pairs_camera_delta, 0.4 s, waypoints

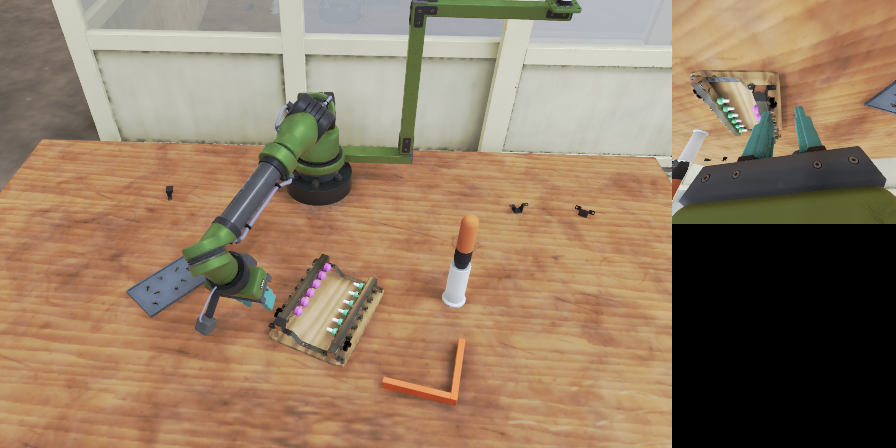R -142 138 1009, 23 42 88, -95 -11 30, 32. Camera 884, 0 -74 -68

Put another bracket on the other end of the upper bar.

position x=-80 y=-68 z=+52 rotation rx=-14.4 ry=-10.8 rz=-21.7 grip=+3
